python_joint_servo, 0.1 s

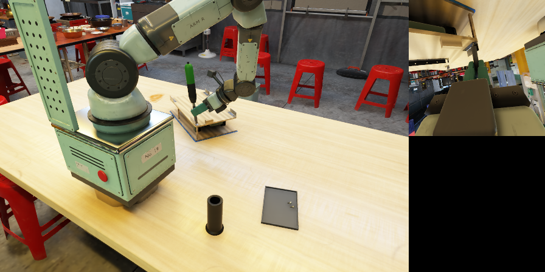R joints 43 56 22 114 28 50 32, 345 -31 124, -17 78 -60, -98 -17 6, 11. Camera -430 -567 579, 72 46 -51, 54 -84 -1
arm.servo_j([0.744, 0.986, 0.388, 1.992, 0.494, 0.881, 0.551])
arm.gripper.move(0.011)

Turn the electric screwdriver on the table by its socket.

arm.servo_j([0.745, 0.985, 0.388, 1.992, 0.494, 0.882, 0.550])
arm.gripper.move(0.000)
